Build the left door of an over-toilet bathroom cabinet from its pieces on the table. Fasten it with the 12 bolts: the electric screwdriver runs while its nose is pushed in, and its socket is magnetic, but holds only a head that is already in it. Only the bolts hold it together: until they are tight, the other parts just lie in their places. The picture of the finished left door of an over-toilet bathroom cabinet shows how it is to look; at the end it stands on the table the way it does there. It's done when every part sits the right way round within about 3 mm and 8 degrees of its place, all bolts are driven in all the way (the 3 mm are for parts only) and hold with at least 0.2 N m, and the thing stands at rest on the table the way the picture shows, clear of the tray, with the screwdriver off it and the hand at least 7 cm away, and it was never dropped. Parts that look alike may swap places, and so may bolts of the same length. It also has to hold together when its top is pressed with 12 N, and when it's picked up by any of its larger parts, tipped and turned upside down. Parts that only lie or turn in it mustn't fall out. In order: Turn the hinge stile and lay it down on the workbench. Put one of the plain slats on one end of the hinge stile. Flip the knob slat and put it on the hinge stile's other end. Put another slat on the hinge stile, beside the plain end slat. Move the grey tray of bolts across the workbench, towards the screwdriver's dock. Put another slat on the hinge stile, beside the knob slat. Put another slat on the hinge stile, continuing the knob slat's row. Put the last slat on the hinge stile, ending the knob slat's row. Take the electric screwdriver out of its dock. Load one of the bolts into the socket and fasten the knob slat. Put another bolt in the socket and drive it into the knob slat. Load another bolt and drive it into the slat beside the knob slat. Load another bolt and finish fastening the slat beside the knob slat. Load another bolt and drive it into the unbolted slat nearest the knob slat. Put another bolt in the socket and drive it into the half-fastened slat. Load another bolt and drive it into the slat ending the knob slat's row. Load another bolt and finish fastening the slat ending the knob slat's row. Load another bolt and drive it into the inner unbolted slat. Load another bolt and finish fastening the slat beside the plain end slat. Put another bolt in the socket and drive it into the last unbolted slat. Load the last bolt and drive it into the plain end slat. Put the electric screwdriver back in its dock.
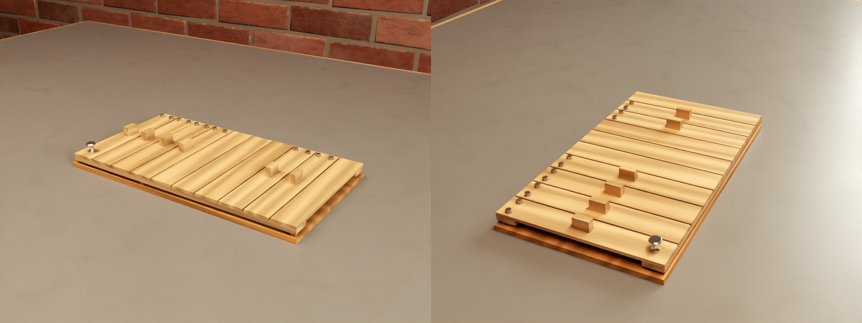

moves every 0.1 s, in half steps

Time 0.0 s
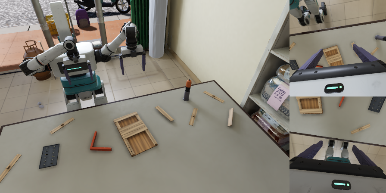C542 R391680491501600499404501471128e325646482 L476671505500600499595500531128e469628576

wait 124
R500502500 L500502500
Re496494494 Le505490504
hold
Re496488489 Le510482507
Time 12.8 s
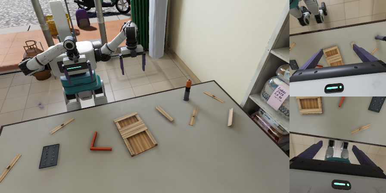C542 R391680491501600499404501471128e324645481 L476671505500600499595500531128e469626576

Re495486487 Le514478508
Re495482487 Le514474508
Re494484489 Le512476507
Re494482489 Le512474507
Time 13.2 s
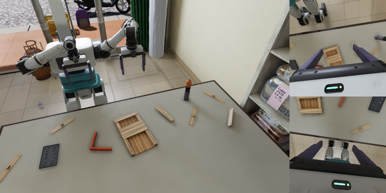C542 R391680491501600499404501471128e323642479 L476671505500600500595500531128e472621578

Re494480489 Le512474507
Re494480489 Le513472506
Re494482489 Le513472506
Re496480489 Le511472505
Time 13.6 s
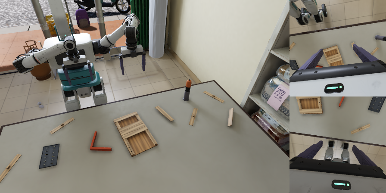C542 R391680491501600499404501471128e322637476 L476671505500600499595500531128e475615579

Re495482491 Le509474504
Re497482492 Le510476502
Le510478502
Le508480501
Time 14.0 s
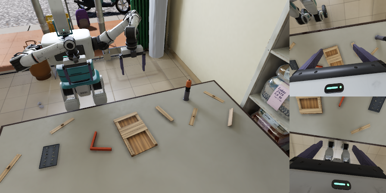C542 R391680491501600499404501471128e321634475 L476671505500600500595500531128e477609580

R500498500 L500498500
Re499490497 Le504486502
hold
hold
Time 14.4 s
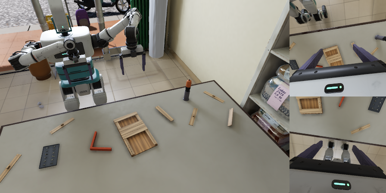C542 R391680491501600499404501471128e321631474 L476671505500600499595500531128e478606580

hold
hold
hold
hold
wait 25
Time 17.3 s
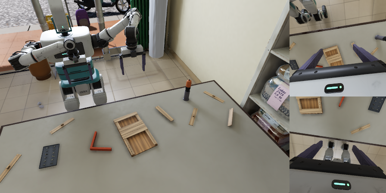C542 R391680491501600499404501471128e320632474 L476671505500600499595500531128e477606580

hold
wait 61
B506500500
B516500500
B522500500
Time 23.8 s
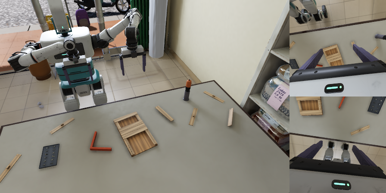C542 R392680487501600499404501471128e321632471 L478671501500600499595500531128e478606577

B517500500
hold
hold
hold
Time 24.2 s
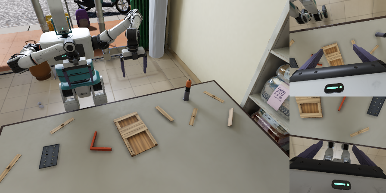C542 R393680484501600499404501471128e323632467 L478671498500600499595500531128e480606573

hold
hold
hold
hold
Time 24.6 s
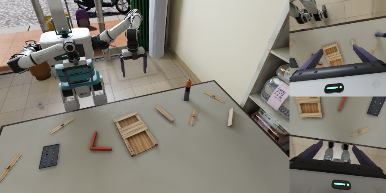C542 R393680484501600499404501471128e323632467 L478671498500600499595500531128e480606573

hold
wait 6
L503502497497500501500
L505502493495500502500
L508502492493500501500e500500511
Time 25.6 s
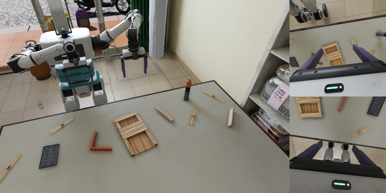C542 R393680484501600499404501471128e323632467 L479671497499600497595502531128e480607573

L509504489489500500500
L513504486487500501500e501502518
L516506483484500502500e502502521
L518504479481500503500e503504523
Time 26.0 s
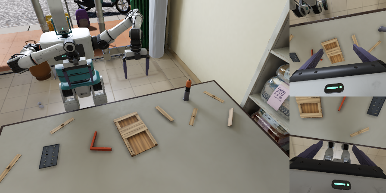C542 R393680484501600499404501471128e323632467 L482673494498599486595506530128e480607577

L521504477479502502500e505508524
L524504476478502501500e505510528
L525504474473500501500e504512530
L526500470471500500500e505514533
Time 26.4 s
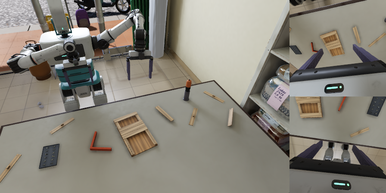C542 R393680484501600499404501471128e323632467 L488673488497595468595513528128e481609583

L530498467470500500500e505518533
L532498466468500499500e505520533
L532496466466502498500e506524536
L533492464462502496500e506524536
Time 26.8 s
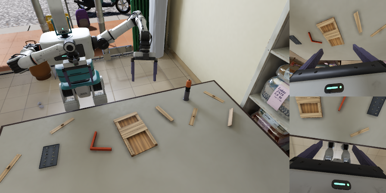C542 R393680484501600499404501471128e323632467 L495673481497584445596518523128e483614590

L533490464460500496500e507528534
L533488464460498496500e508532532
L533484464459498495500e507536529
L533480464458498492500e506538527
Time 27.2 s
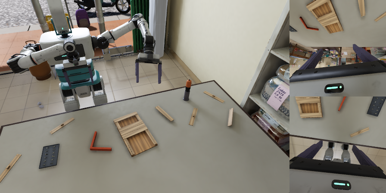C542 R393680484501600499404501471128e323632467 L502670473500563422596521517128e484621597

L529478465456496491500
L525474467456496491500e509542519
L525472469455494489500
L523470473455492489500
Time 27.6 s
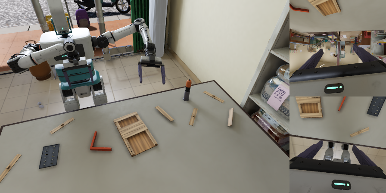C542 R393680484501600499404501471128e323632467 L508664466507533406597519514128e486631601

L517466477455490489500
L513462480456488487500
L509460484456486485500e510542493
L506454485456486476500
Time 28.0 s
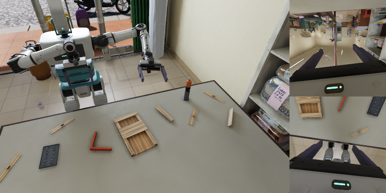C542 R393680484501600499404501471128e323632467 L510656462517499401598513517128e488641601

L506442481455486458500
L495434476460490443500
L480436476467494435500
L465442476473498433500e510540457
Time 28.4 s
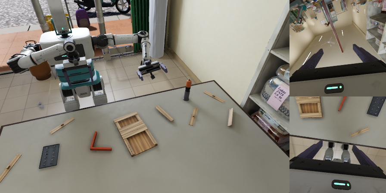C542 R393680484501600499404501471128e323632467 L507643456514464408594475524128e491652593

L450452474476500435500
L437460474476502435500e507526450
L424470475475504432500
L409476477475506432500e504520447
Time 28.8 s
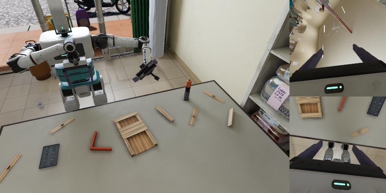C542 R393680484501600499404501471128e323631467 L493634451488447416571437530128e493658583

L400494478477506433500
L393502481477508433500
L387518483478512431500e498508445
L386530487478516431500
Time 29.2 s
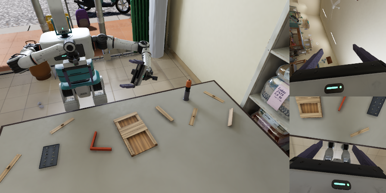C542 R393680484501600499404501471128e323632467 L469636447454448428534415540128e493662571

L386544487480518432500
L388560490480518432500
L396570493481520435500
L406580495483522435500
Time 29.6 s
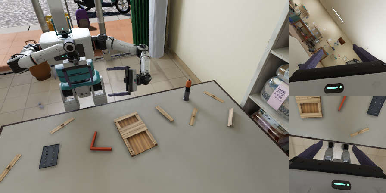C542 R393680484501600499404501471128e323632467 L445649444423469444496414551128e491662558

L418590499483522434500
L431596502485524434500
L446600503489524436500
L462602503491524437500
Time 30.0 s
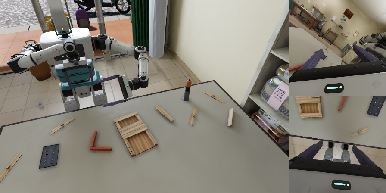C542 R393680484501600499404501471128e323632467 L431671445408507461468430564128e488660547

L477600503491524437500
L495598502493524438500
L510592502495522441500
L522584501499522443500
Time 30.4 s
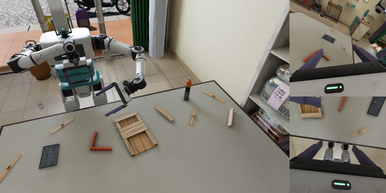C542 R393680484501600499404501471128e323632467 L431691445415546476453452574128e484656537

L532574501498520445500e479480462
L544564500500518445500
L553556499501518448500
L557544499502516451500e478480471
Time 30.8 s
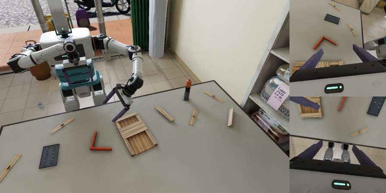C542 R393680484501600499404501471128e323632467 L439704445434573486449470581128e479651530

Re500500500 L562534499503514453500
L562524499504512456500e482482477
L561514496503512460500
L562516499504510462500
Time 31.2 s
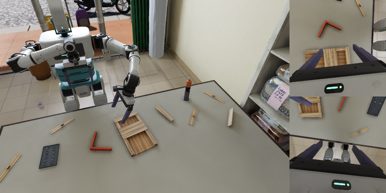C542 R393680484501600499404501471128e323631467 L454710445463593494450486586128e475647524

L558504497505508465500
L554496497503506469500e485488485
L548492500504504471500
L545490498504504476500
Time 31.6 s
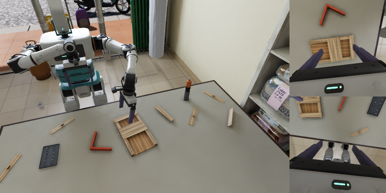C542 R393680484501600499404501471128e323632467 L464709444483599497452494587128e471644521

L538488497503504477500
L531492499502502481500
L526492501502502486500
L520492500502502490500
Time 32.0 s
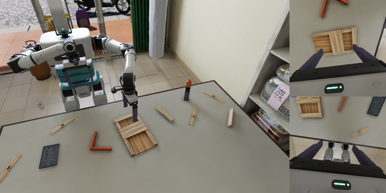C542 R393680484501600499404501471128e323632467 L472706444498600500454499589128e469641519

L513494499501500492500e499502497
hold
hold
hold
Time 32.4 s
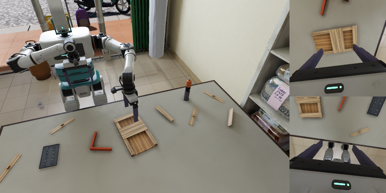C542 R393680484501600499404501471128e323631467 L474706444501600500453500589128e469641519

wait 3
L500500500500500500484
L502506501
L502514501
L500530500
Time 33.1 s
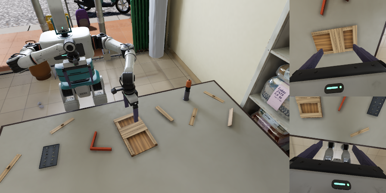C542 R393680484501600499404501471128e323631467 L474707444501600500453500588128e469642519

L501546498
L501562498
L501576498
L500576500
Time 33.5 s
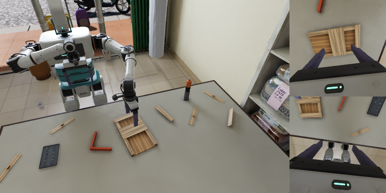C542 R393680484501600499404501471128e323631467 L474721444501600500453500589112e469648518

L500566500
L500548500
L500530500
L500516500
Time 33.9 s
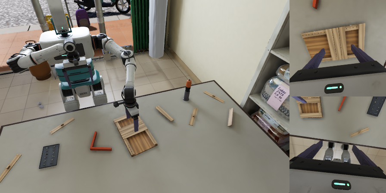C542 R393680484501600499404501471128e323631467 L474732444501600500453500589112e468653518

hold
hold
hold
hold
L500500500
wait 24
L500502500
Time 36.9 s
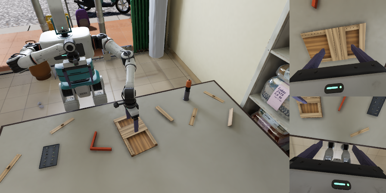C542 R393680484501600499404501471128e323631467 L474733444501600500453500589112e468654518

L500510500
L502520501
L504532502
L504538502
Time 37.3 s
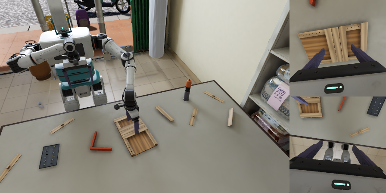C542 R393680484501600499404501471128e323631467 L474738444501600500453500589112e467656518

L501540503
L500536500
L500526500
L498520499
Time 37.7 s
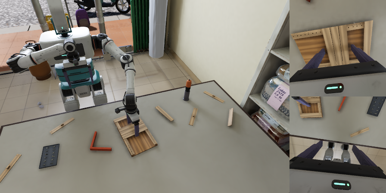C542 R393680484501600499404501471128e323631467 L474745444501600500453500589112e466660517

L501512498
L501508498
L500504500
hold
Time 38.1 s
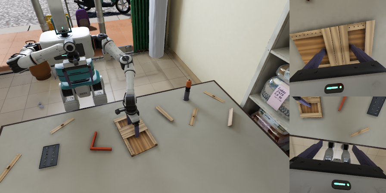C542 R393680484501600499404501471128e323631467 L474746444501600500453500589112e465661516

hold
L502500501500500500460
L500500500500500500460
L500500500500498500460
hold
L500500500500500500460
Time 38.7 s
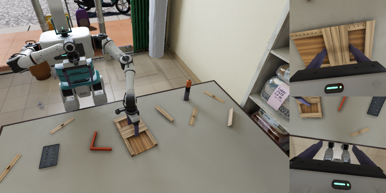C542 R393680484501600499404501471128e323631467 L474746444501600500453500588099e465661516

L500500500500500500490
L500500500500500500490
L500500500500500500490
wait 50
R498500499 L500498500
R487500499 L500494500
R473500497e469486495 L500486500
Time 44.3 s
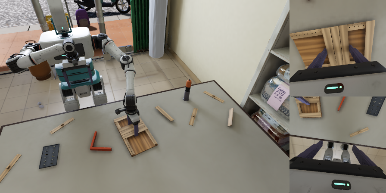C542 R392680484501600499404501471128e321631466 L474746444501600500453500588091e465661517

R450500493e446478494 L498476499
R431500489e428484490 L496468500
R413502488e409482493 L492462503500496500500
R403502488 L483464508500490500500
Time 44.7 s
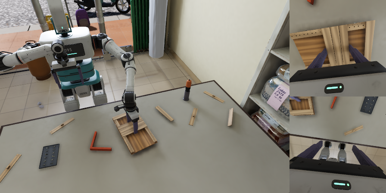C542 R375681481501600499404501471128e306627465 L473739445501600500451500587091e467657518

R397502490 L469472515500480500500
R400502489e403510507 L456480520500472500500
R411502489 L443490525500466500500
R426500489 L435494528500462500500
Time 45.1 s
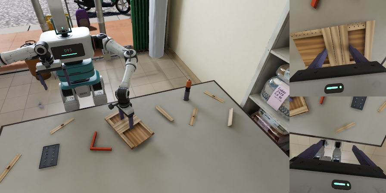C542 R355681479502600499404501471128e284629466 L462736449502600500432501573091e472654522

R447500492 L432498529499458502500
R467502496 L432498529501458503500
R485502500 L431498528501458503500
L431498528500458500500e499488497
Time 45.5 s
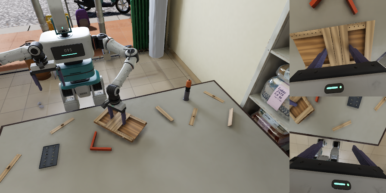C542 R349681478501600499404501471128e276631468 L447736456501600500412501547091e474653524

L432498529500458500500
L432498529501458503500
L433498527501458503500
L431496527500458500500
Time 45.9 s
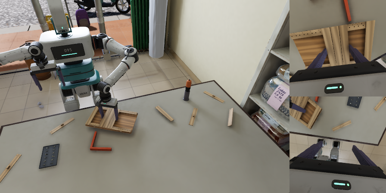C542 R349681478501600499404501471128e276631468 L434736461500600501402500520091e474651523

L431496527500458500500
L431498527500458500500
L431500527502460501500
L436502526502462501500
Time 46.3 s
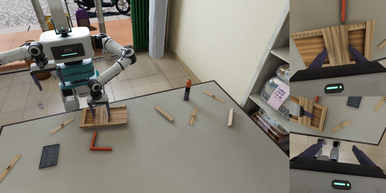C542 R349681478501600499404501471128e276631468 L417736468501600501401501485091e470651520

L448512523500468500500
L463522519500476500500
L477530512499486502500
L489532504499494502500
